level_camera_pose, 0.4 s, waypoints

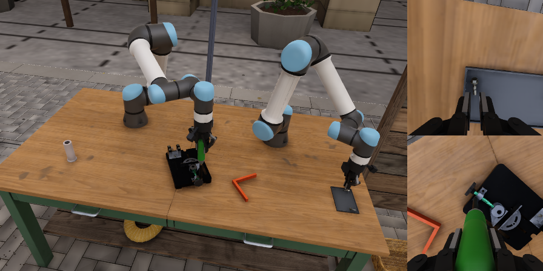R 21 821 1024, 0 100 0, -82 0 58, 33. L 706 995 995, -1 100 0, -3 0 -100, 11. Camera 1048, 2 60 80, 100 -3 0
R505705506500600500418500558033 L676749499499600500497500400011

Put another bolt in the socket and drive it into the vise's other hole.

R505707506501600499418501558024 L676753499500600500495500400011
